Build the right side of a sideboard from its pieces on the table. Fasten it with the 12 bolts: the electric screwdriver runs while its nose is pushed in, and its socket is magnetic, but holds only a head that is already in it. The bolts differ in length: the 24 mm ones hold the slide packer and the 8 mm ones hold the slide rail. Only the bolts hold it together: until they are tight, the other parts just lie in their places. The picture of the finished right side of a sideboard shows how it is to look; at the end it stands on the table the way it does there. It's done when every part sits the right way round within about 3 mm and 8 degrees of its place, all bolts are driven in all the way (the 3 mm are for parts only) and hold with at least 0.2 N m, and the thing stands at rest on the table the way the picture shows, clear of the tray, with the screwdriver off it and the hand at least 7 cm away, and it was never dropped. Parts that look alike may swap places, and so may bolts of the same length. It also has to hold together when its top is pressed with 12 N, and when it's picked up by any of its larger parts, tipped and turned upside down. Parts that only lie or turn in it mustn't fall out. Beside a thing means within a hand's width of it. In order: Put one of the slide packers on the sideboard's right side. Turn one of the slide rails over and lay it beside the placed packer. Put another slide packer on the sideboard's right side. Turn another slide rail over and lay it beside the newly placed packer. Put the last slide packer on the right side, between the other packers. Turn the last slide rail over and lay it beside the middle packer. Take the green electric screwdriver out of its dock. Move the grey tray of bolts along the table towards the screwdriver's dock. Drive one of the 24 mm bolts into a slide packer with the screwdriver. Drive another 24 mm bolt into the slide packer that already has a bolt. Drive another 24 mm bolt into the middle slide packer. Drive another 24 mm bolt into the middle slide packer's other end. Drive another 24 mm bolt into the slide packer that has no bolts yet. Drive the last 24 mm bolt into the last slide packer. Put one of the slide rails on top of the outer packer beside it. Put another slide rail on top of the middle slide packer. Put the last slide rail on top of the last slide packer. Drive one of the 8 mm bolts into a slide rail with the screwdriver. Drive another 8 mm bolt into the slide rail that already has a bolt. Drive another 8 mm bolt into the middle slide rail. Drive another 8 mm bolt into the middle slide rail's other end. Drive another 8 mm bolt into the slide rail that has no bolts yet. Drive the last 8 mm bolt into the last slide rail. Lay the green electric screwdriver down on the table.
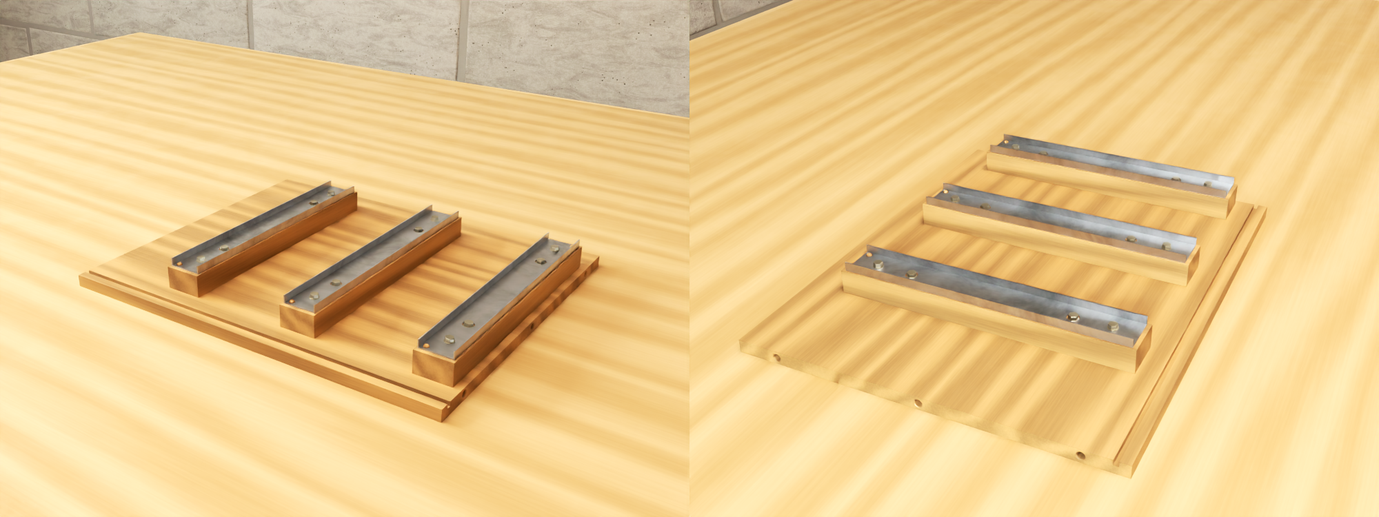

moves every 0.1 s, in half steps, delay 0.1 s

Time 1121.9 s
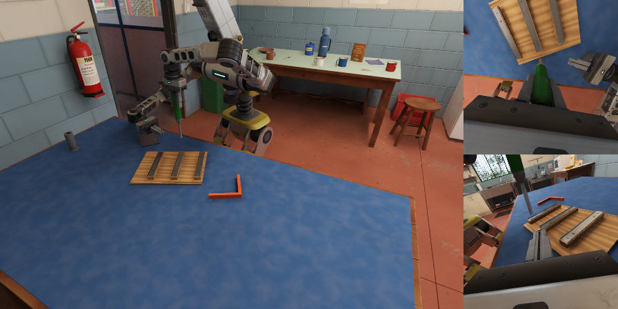C533 R411661543580519443442500418002e399642638 L433619533500600499417501556028e497554496

L412472538500502500500
L412474538
L433484529500502503500
L456498518
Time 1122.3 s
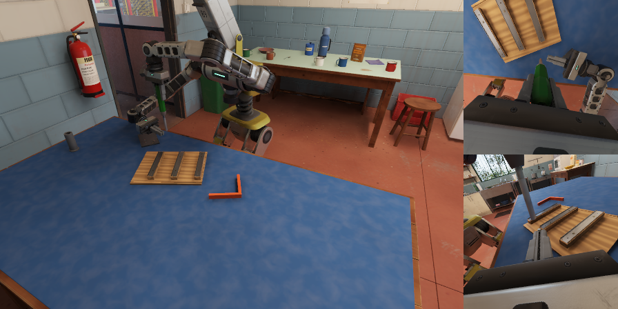C533 R411661543580519443442500418002e399642638 L415614542501600500418501557028e481557510

L478504507
hold
R500498500 L498498499
hold
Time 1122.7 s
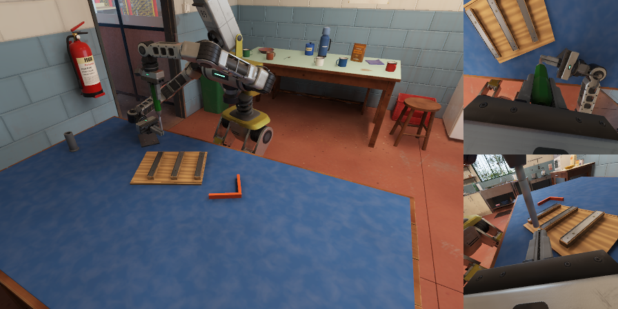C533 R411661543580519443442500418002e399642638 L410614544500600500418500558028e477560515

hold
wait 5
L501504498
L500512497498500499500
L500512497
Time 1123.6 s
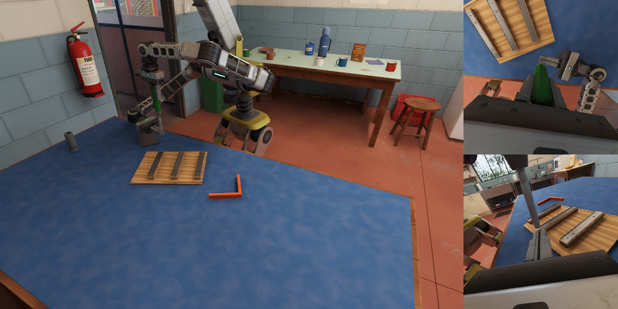C533 R411661543580519443442500418002e398641638 L410615543500600500418500558028e477560515

L500508500
L500504497
hold
L501502498
